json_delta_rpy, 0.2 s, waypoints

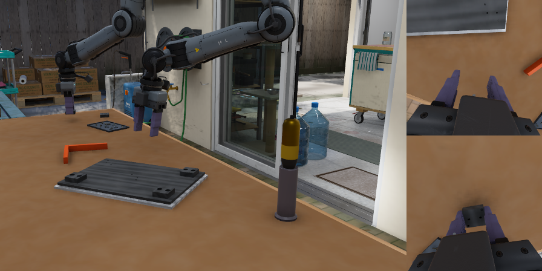R 163 -615 44, 0 0 -100, -51 -86 0, 38. L 210 12 89, 12 -8 -99, 23 -97 10, 54. Base. Camera 905 1049 400, -64 -72 -26, -75 66 1

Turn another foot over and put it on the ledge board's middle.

{"right": {"position": {"x": 14.9, "y": 23.3, "z": 36.9}, "rotation": {"roll": 0.2, "pitch": 0.1, "yaw": 0.0}, "grip": 0.30}, "left": {"position": {"x": 22.3, "y": 10.3, "z": 23.7}, "rotation": {"roll": -8.9, "pitch": -10.7, "yaw": -3.7}, "grip": 0.59}, "base": {"forward": 0.0, "left": 0.1, "turn_left": 0.0}}
